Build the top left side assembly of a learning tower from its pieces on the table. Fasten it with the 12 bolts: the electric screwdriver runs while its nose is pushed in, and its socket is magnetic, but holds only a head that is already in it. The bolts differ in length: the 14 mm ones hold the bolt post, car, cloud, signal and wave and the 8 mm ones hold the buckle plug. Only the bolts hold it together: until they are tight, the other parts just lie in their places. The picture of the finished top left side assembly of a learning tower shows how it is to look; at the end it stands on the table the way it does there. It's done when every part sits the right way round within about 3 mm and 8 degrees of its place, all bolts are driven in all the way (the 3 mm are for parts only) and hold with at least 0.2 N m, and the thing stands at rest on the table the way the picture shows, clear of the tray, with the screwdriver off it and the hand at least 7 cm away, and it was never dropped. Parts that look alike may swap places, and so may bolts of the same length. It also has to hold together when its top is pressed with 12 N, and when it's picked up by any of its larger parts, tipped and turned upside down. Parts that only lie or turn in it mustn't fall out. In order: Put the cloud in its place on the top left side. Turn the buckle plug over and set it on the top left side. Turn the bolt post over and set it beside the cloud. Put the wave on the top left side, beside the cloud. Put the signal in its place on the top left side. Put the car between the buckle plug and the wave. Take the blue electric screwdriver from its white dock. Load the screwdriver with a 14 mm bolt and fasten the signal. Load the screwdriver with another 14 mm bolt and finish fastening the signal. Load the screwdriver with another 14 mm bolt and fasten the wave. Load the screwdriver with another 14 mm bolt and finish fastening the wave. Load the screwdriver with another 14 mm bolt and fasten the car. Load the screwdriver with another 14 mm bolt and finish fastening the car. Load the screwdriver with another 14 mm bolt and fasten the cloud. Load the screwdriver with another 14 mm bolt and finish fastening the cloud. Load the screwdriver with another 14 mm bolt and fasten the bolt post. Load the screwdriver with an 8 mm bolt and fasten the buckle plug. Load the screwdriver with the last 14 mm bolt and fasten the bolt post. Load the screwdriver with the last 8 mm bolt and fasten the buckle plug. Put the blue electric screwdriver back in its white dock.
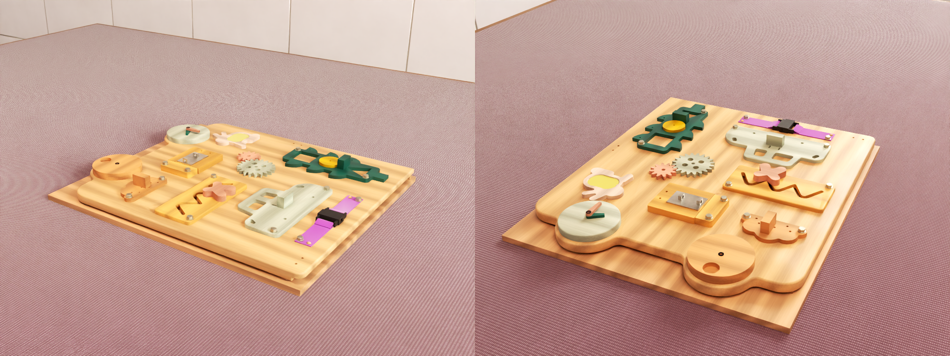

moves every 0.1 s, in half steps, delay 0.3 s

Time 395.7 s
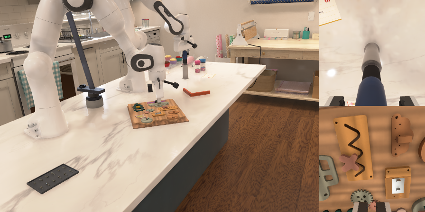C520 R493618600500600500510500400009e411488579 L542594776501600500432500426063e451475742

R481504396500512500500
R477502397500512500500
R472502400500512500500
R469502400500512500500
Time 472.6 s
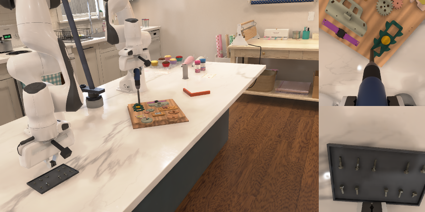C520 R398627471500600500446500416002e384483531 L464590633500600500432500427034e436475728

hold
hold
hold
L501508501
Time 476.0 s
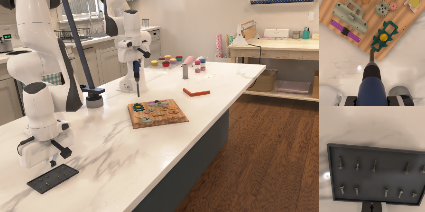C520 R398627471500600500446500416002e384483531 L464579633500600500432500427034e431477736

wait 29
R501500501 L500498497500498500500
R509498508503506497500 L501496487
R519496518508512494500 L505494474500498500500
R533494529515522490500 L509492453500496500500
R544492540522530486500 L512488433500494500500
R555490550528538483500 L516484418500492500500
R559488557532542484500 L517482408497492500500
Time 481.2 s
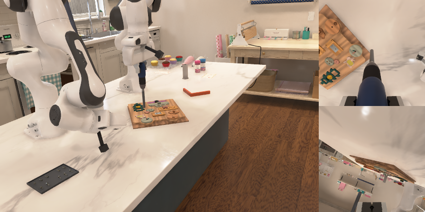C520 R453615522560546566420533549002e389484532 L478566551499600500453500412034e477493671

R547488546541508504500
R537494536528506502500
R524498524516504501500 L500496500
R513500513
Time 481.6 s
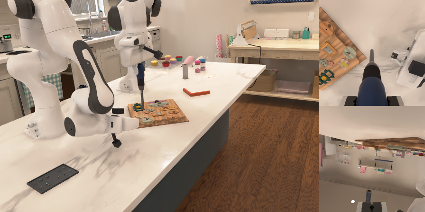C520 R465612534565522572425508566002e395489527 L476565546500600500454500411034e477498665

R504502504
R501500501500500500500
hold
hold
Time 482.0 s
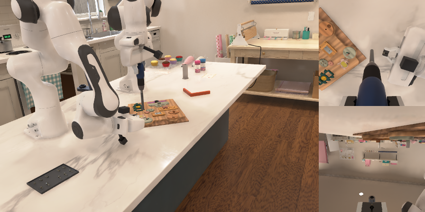C520 R470612538567516573426500568002e398492525 L476565546500600500454500411034e477498665

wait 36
R503500503500502500500
R507500507500504500500
R513500515500508500500
R519500524500514500500
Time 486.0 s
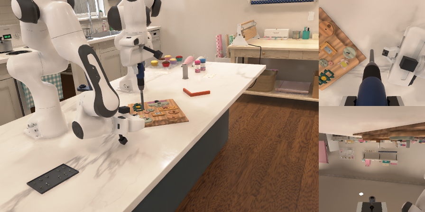C520 R470612539567516573427500568002e398492525 L476565546500600500454500411034e477498665

R523500525500516500500
R520498522500514500500
R514498517500508500500
R509498511500504500500
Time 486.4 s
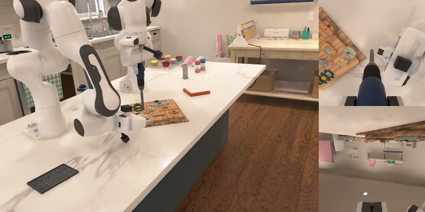C520 R473612542572515567432500573002e399492526 L476565546500600500454500411034e477498665

R506498506
R504496504
R501496501
R500496500
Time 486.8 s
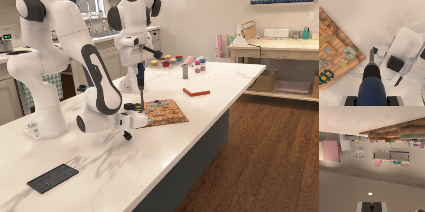C520 R476611545576515563436500577002e399491528 L476565546500600500454500411034e477498665

R500496500
hold
R500498500
R500498500
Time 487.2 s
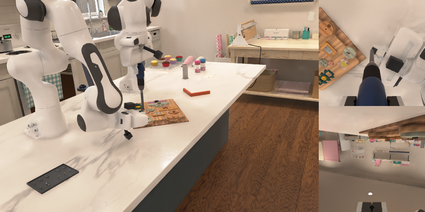C520 R476611546576515563436500577002e399490529 L476565546500600500454500411034e477498665

R500496500500496500500
R500496500500488500500
R500498500500496500500
R501498501500518500500 L500502500
R500498500500520500500
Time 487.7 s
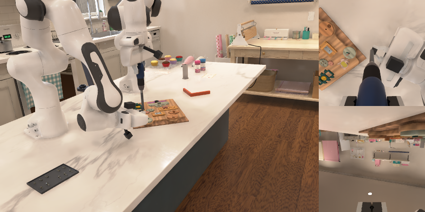C520 R476610546575515564435500576002e399490529 L476565546500600500454500411034e477498665

R500496500500500500500
R500498500500490500500
R500498500
R500498500
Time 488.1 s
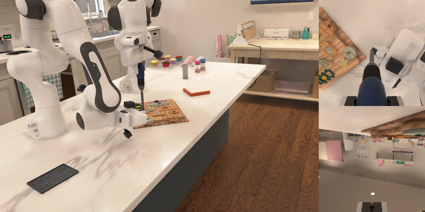C520 R476610546579515559440500580001e399489530 L476565546500600500454500411034e477498665

hold
hold
hold
hold
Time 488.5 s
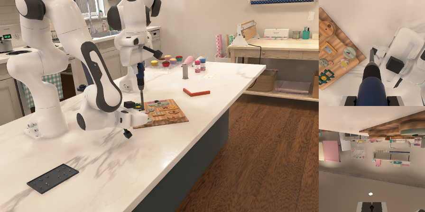C520 R476609546576516563436500577002e399489530 L476565546500600500454500411034e477498665

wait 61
R500498500500500500514
R500500500500500500511
hold
hold
hold
hold
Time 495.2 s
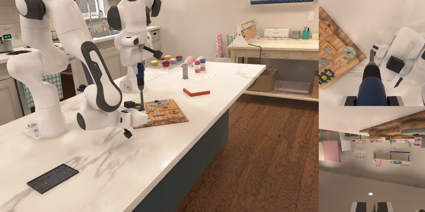C520 R476609546576515563436500577016e399489530 L476565546500600500454500411034e477498665

R499502499
R493502496
R484502488499498499500 L503498503
R473502476494498500500 L509498508
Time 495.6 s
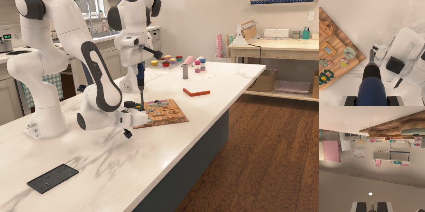C520 R476609546576516563436500577013e399489530 L476565546500600500454500411034e477498665

R461506465483498500497 L510500521500502500500
R448508453472496500500 L506502537
R440510444462490499507 L497506555500506500500
R434510439455488501500 L490510571500508500500
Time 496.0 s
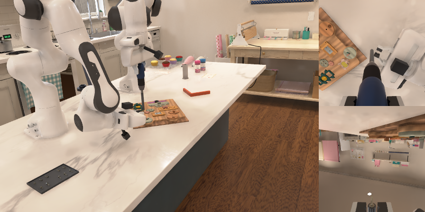C520 R473610543576516563436502577013e397489529 L477565547500600500454500411034e477497666

R433512437449486501500 L480514584500510500500
R431512436448482502500 L475516592501512501500
R430514435449480504500 L472516595503512500500
R430514435449478504500 L472516595503512500500
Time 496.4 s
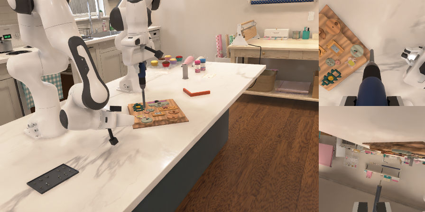C520 R461612532572533561432522570010e391484532 L477567557500600499450499413034e476489675

R430516435451476505500 L470516594503512500500
R431514433449474506500 L473514594501512499500
R430514435452472506500 L473514591501512499500
R430512435455468509500 L474516589501512499500
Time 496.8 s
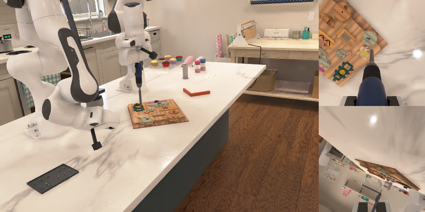C520 R445615518564555554423544547010e385480537 L471571577500600499443499418034e467479690

R428512436456468511500 L476520580503510500500
R431512433456466511500 L481524563503508500500
R430514435459464513500 L488528541
R430514435461464515500 L493528521500502500500
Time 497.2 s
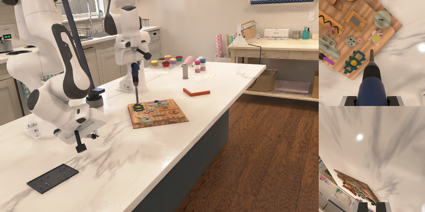C520 R430618504551574543415551512010e381479538 L465575597500600499435499424034e452473705

R430512435462462516500 L497524509
R430514435463460518500 L499514501
R430514435466460517500 L501506499
R430512435469460520500
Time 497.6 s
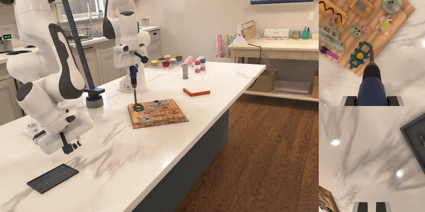C520 R415620490535589530413542475010e379478538 L462581607500600499433500426034e447473710

R433512435471460522500
R438514440475462520500
R448516450480468517500
R463518464485478513500
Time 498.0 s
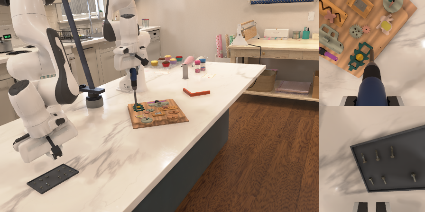C520 R400623476516598514422522441010e378480535 L462583607500600499432500426034e448473709

R478516479490488507500
R491514492496494504500
hold
R500504500
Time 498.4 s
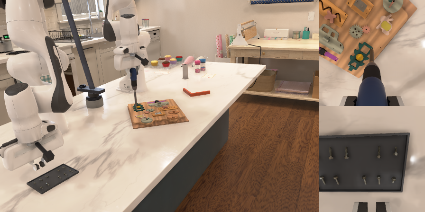C520 R389626465502600502437503423010e380482529 L462583607500600499432500426034e448473709

hold
hold
hold
hold
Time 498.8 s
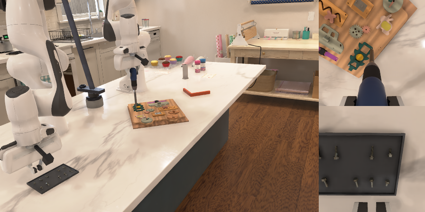C520 R387627464500600500439500421010e380484527 L462583607500600499432500426034e448473709

hold
hold
hold
hold
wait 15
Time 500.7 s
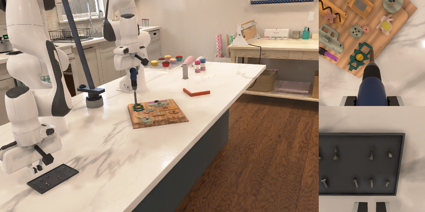C520 R387628464500600500439500421010e381484527 L462583607500600499432500426034e448473709

hold
hold
hold
hold
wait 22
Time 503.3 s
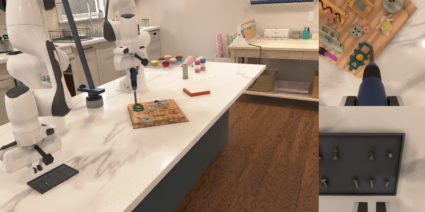C520 R387628464500600500439500421010e381484527 L462583607500600499432500426034e448473709

hold
hold
hold
hold
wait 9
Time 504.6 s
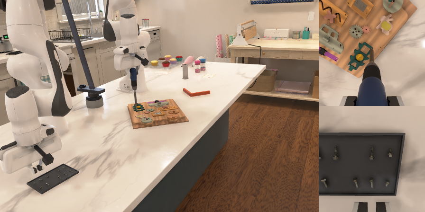C520 R387628464500600500439500421010e381484527 L462583607500600499432500426034e448473709

hold
hold
hold
hold
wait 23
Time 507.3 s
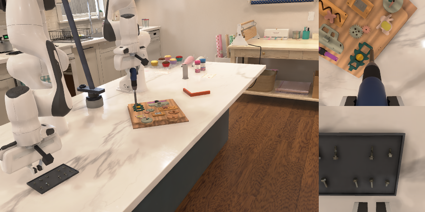C520 R387628464500600500439500421010e381484527 L462583607500600499432500426034e448473709

hold
hold
hold
hold
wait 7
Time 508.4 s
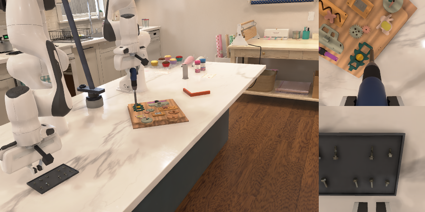C520 R387628464500600500439500421010e381484527 L462583607500600499432500426034e448473709

hold
hold
hold
hold
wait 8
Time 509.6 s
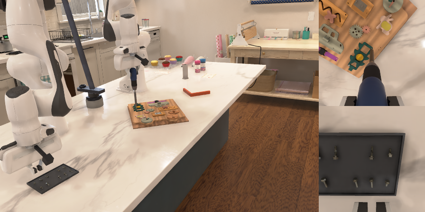C520 R387628464500600500439500421010e381484527 L462583607500600499432500426034e448473709

hold
hold
hold
hold
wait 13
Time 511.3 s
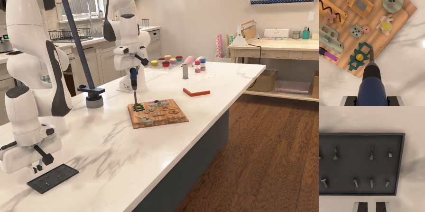C520 R387628464500600500439500421010e381484527 L462583607500600499432500426034e448473709

hold
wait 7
R500504500 L500502500
R500512500500498500500 L500504500
R500522500500494500500 L500508503
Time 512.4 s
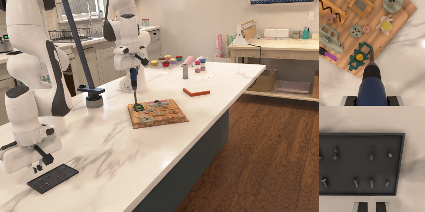C520 R387628464500600500439500421010e381484527 L462583607500600499432500426034e448473709

R500530500500492500500 L501510504
R500528500500494500500 L501510501
R500522500500496500500 L500506500
R500514500 L500504500
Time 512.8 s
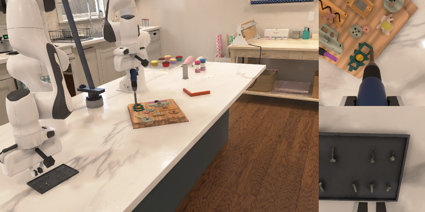C520 R388631464500600500441500419010e381485525 L462585607500600499433500426034e448473709

R500510500 L500504500
R500506500 L500504500
R500504500 L500502500
hold
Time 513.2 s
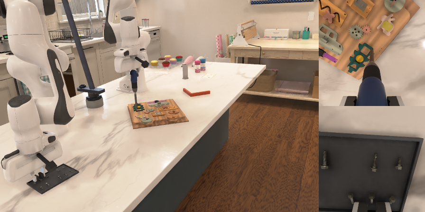C520 R387635464500600500443500418010e382488521 L463586607500600499432500426034e449473708

hold
R500500500
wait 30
R500500500500500500490
L500500500
L500502500
L500506500
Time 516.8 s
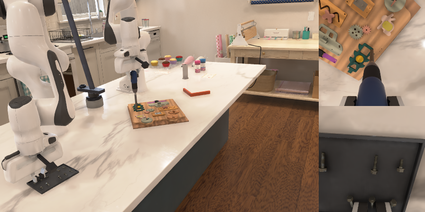C520 R388636464500600500443500418010e382489520 L463587607500600499432500426034e449473707

L500508500
L500510500
L500510500
R500498500 L499510501
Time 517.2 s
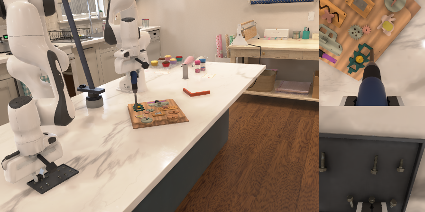C520 R388636464500600500443500418002e382489520 L463588607500600499432500426034e450473707

R500496500 L500510503
R500490500
R501482501
R500472500
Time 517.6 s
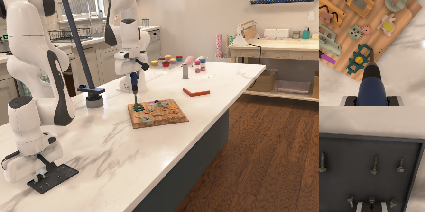C520 R388636464500600500443500418002e382489520 L463589607500600499433500426034e451473706

R500468500
R500472500
R501480499 L499508501
R500488500
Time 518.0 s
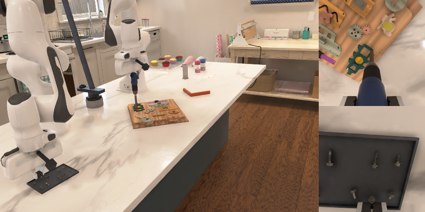C520 R388632464500600500443500418002e382486523 L463589607500600499432500426034e451473706

hold
hold
hold
hold
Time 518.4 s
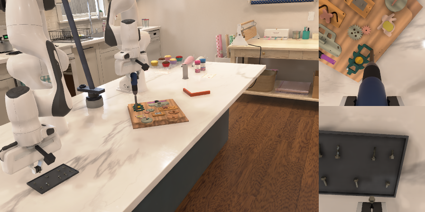C520 R388627464500600500443500418002e380484527 L462589607500600499433500426034e451473705

hold
L500508500
hold
hold
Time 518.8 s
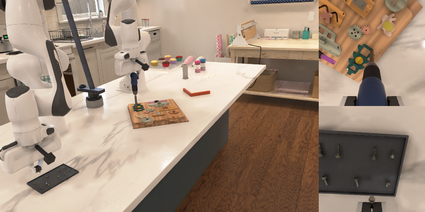C520 R388627464500600500443500418002e380484527 L463589607500600499433500426034e451473705

L500508503
hold
hold
hold
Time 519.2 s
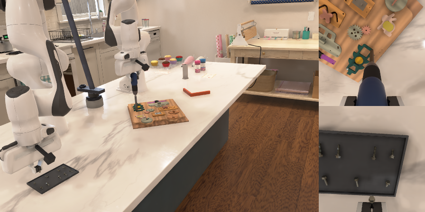C520 R388627464500600500443500418002e380484527 L463590607500600500433500426034e452473705

hold
hold
hold
L499508501
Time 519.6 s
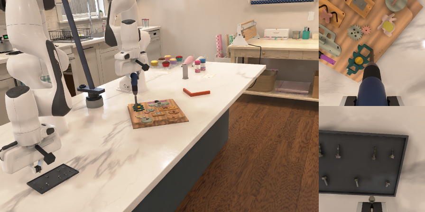C520 R388627464500600500443500418002e380484527 L463590607500600499433500426034e451473705

hold
hold
hold
hold
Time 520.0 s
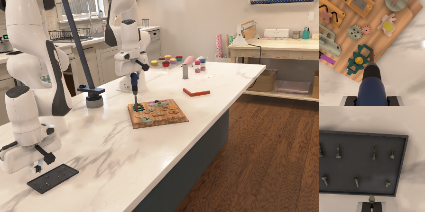C520 R388627464500600500443500418002e380484527 L463590607500600499433500426034e452473705

hold
L499508501
hold
hold
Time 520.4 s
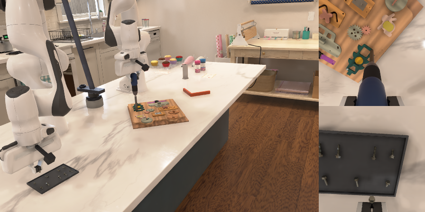C520 R388627464500600500443500418002e380484527 L463590607500600499433500426034e452473705

L501508501
hold
hold
hold
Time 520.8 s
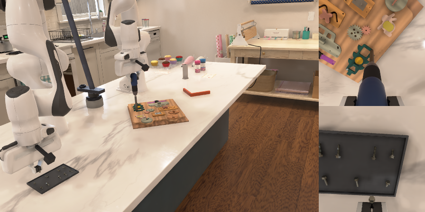C520 R388627464500600500443500418002e380484527 L462590607500600499433500426034e452473705

L499508501
hold
hold
hold
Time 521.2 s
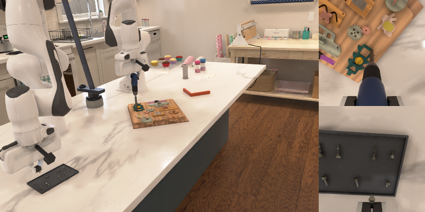C520 R388627464500600500443500418002e380484527 L463590607500600499433500426034e452474705

hold
hold
L500508503
hold
